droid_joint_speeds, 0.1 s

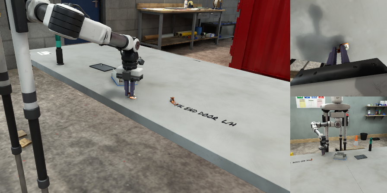R joints 104 90 -111 123 -102 73 -4, 516 -271 781, 0 -1 -100, 42 -91 1, 14. Torso joints 652. Base. Camera -193 -1081 1210, 65 65 -38, 72 -70 4

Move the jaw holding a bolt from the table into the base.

[0.00, 0.00, 0.00, 0.00, 0.00, 0.00, 0.00, 1.00, 0.000, 0.000, 0.000, 0.00]
